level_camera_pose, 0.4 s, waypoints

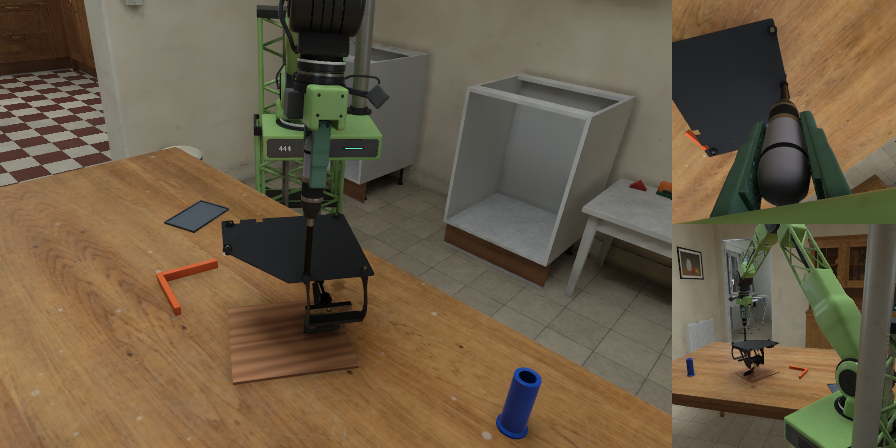R -16 294 649, -3 99 -12, 27 -11 -96, 32. Base. Camera 643, 3 48 88, 100 -5 0
R496573412497599488527489404032 B500500500

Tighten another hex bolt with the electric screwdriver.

R496574412498599488526489404000
